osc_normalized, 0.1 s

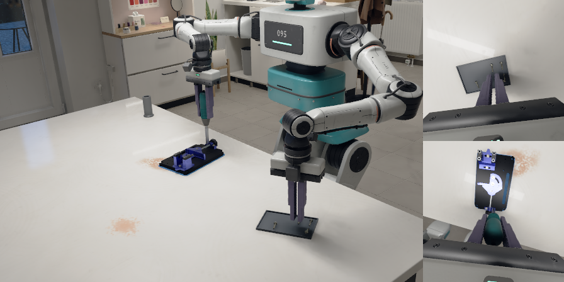R 381 -153 145, 0 0 -100, 27 -96 0, 35. L 463 441 39, 0 1 -100, -51 86 0, 9. Base. Camera 1173 1240 703, -46 -80 -38, -85 52 -6

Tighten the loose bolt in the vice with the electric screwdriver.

[0.000, 0.000, 0.000, 0.000, 0.000, 0.000, 0.61, 0.000, 0.000, 0.000, 0.000, 0.000, 0.000, 0.86, 0.000, 0.000, 0.000]
